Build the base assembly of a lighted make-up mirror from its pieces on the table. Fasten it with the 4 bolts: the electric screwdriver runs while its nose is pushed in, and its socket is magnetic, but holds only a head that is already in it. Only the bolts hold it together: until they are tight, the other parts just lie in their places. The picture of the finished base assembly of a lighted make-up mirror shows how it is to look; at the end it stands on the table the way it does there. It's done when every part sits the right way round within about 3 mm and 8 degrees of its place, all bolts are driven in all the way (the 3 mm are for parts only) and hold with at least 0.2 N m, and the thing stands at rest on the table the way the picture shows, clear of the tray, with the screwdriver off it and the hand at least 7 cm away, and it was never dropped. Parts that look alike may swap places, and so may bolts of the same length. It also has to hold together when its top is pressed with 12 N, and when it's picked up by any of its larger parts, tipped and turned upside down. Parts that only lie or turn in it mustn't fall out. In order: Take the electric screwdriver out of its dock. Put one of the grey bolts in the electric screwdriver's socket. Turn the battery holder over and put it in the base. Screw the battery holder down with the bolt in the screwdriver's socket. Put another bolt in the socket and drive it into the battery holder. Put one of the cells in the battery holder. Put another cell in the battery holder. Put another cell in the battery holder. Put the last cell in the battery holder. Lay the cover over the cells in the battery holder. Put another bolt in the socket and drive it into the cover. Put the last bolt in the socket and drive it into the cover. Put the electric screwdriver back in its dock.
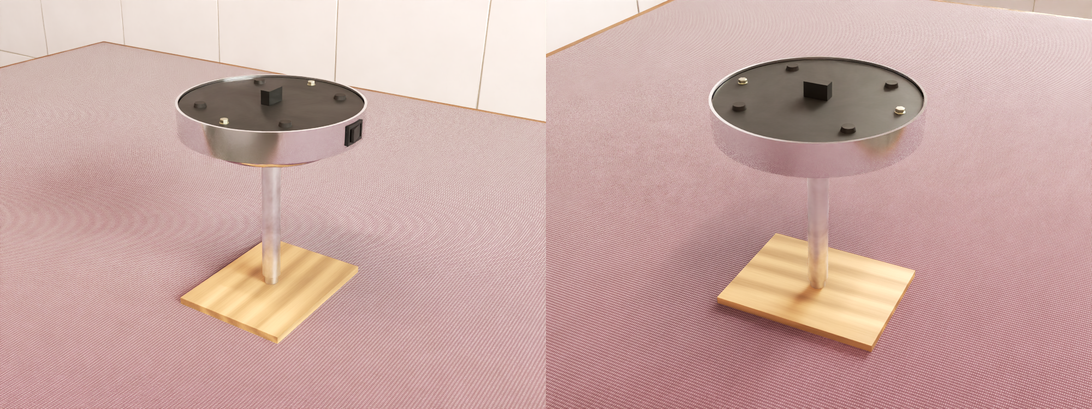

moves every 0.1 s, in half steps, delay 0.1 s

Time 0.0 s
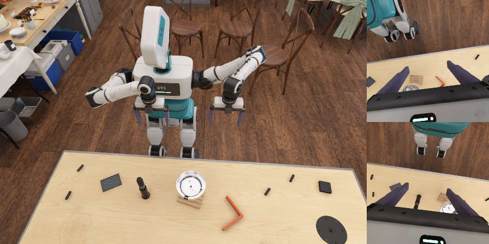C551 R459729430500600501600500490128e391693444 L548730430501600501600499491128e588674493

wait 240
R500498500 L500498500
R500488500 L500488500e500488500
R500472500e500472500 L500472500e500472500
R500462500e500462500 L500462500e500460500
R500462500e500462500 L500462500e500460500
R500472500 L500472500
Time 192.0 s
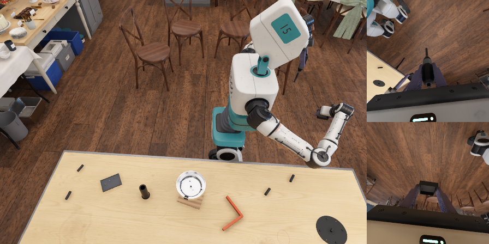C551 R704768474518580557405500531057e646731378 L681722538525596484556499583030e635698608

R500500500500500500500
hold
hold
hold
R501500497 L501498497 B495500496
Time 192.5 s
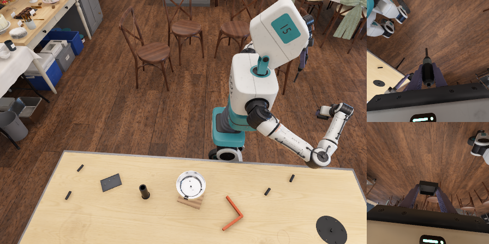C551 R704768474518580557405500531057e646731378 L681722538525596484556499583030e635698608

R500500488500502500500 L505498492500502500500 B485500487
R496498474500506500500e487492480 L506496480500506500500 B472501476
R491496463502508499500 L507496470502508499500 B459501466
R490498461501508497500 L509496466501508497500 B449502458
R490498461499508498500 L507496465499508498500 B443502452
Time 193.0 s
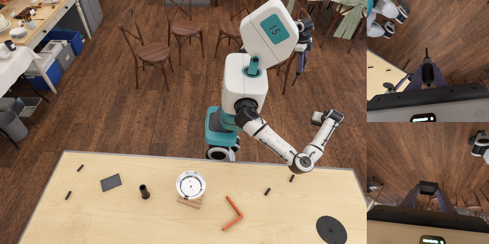C551 R688768459525580554410500543057e625730371 L674723526522596482566499575030e635697602

R491498470500506500500 L505496474500506500500 B439503448
R493500481501504502500 L504498483500504500500 B439503448
R495500492 L500498493 B441503451
R501500502498500501500 L500498504 B447502456
R507500512498498501500 L501500513500498500500 B456502462
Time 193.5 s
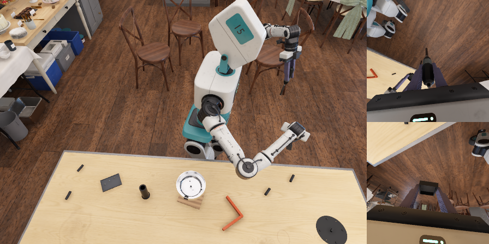C551 R646768439537580547422499563057e565730366 L647722507518596477581499558030e628696589

R514500522498496501500 L501500521500496500500 B468501471
R518502529500492500500 L502500529498492501500 B480501482
R520502537500490500500 L501500535498492501500
R519502535500492500500 L501500535500492500500 B500500495
R512502519 L501500521 B502499489
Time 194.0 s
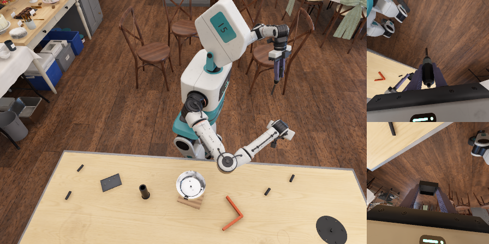C551 R634768442538580546423500564057e544731373 L636722510518595476583499556030e619697592

R497500495 L498498497501500502500 B500500480
R488498481502504499500 L497496480501504502500 B499500472
R485500476500506500500 L500498474500506500500 B499500465
R486502473500508500500 L502500473499506498500 B500500458
R484500475500506500500 L499500472500506500500 B500500451
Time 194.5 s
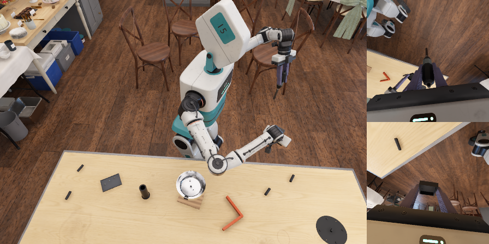C551 R627768429544580541431500573057e533731371 L637722496514596474589499546030e627697582

R484498477500506500500 L498498473500506500500 B500500445
R483500480500506500500 L497498476500506500500 B500500439
R484500482500506500500 L496498479499506498500 B500500434
R485500483 L496498482499506498500 B500500430
R485500488501504502500 L494498483 B500500426
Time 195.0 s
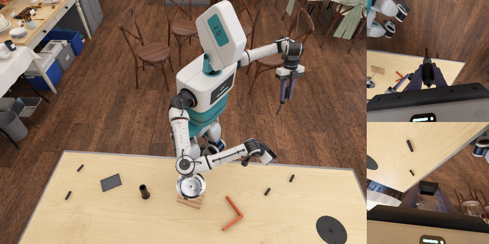C551 R603768401554580527455500589057e499730370 L632722463506596471598499519030e644697551

R486500490 L493498485500504500500 B500500423
R488500491500504500500 L493498488 B500500420
R489500493 L494498490500502500500 B500500419
R491498496 L496498493500502500500 B500500418
R494498499e492492498 B500500418
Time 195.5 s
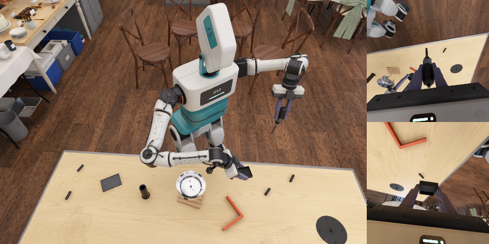C551 R567768379559580508487500599057e458730383 L614722428497596471599499486030e654696508

L497498499e499494503 B500500418
R500500500 L498496501 B500500420
R503500501 L502496503 B500500423
R507502503 L506498506 B500500426
R511500503500498500500 L509498506500498500500 B500500429
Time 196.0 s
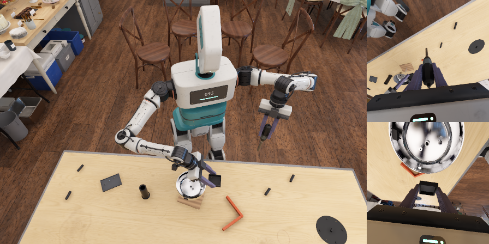C551 R529768371559580490517500599057e425729407 L589722403488596473590499456030e650695467

R513498502 L510498508500496500500 B500500433
R514498500500496500500 L511498507500496500500 B500500438
R518500498 L514498508500496500500 B500500444
R522500498500496500500 L518498510500496500500 B500500450
R524500497500494500500 L521498511498494501500 B500500457
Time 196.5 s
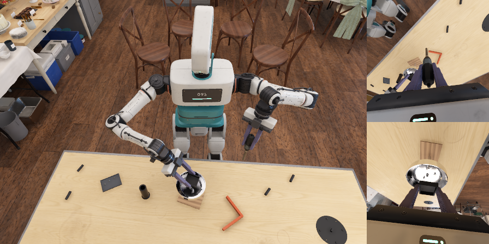C551 R502768372555580478538500593057e408729431 L567722391483596477579499439030e641696438

R524500497500494500500 L521498511498494501500 B500500464
R527500498500494500500 L522498510500494500500 B500500471
R528500496498494501500 L525498510502494499500 B500500478
R529500494498494501500 L525498510500494500500 B500500486
R531500493500494500500 L526498512500492500500
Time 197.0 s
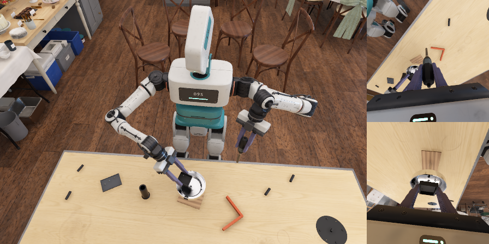C551 R495768373554580474543500590057e405730441 L561722388481596478575499434030e636697427

R530500495500494500500 L526498512500492500500
R524500497500494500500 L521498508
R513498499 L512498504500498500500
R504498500 L504500502
R500500500
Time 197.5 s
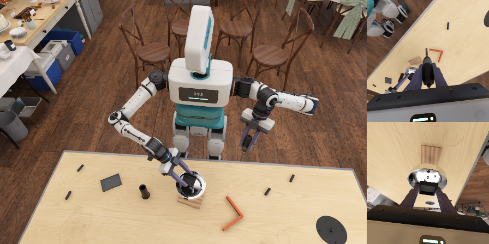C551 R500768372555580477539500592057e409730438 L566722390482596477578499437030e639698430

R503500501 L503498501
hold
hold
hold
hold
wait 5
